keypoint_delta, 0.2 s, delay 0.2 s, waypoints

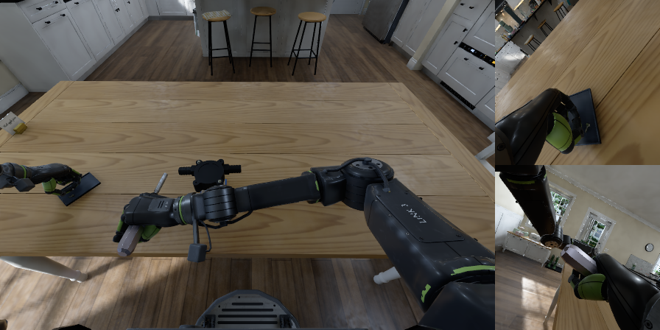R -259 434 159, -65 73 -21, -76 -64 13, 0, tips 34 65 101, 20 40 66, 6 39 67, -9 34 62, -22 32 59. L -585 571 367, -1 100 -6, -32 -6 -95, 0, tips 18 -41 105, 19 -55 106, 7 -45 63, -10 -43 56, -22 -42 51. Base. Head 0 50. Camera 584, 0 77 64, 100 0 0

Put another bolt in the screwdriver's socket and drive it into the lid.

R500498500501502501501502501t499503498i501504489m500505488r499511492l501508491 L508458517512491456509497456t502485491i504517487m500500500r500501501l501501501 B500500500
